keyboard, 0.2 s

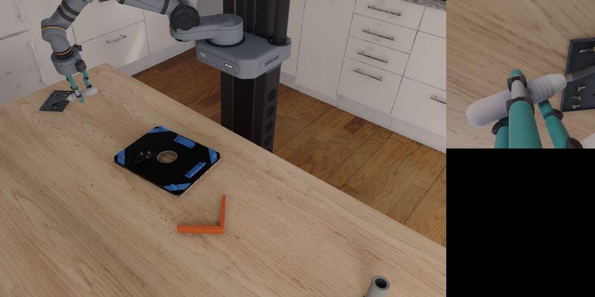R -565 839 1352, 5 98 20, -84 15 -53, 45. Base. Camera 1651, 0 64 77, 100 0 0

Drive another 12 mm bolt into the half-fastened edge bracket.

> a4 x14
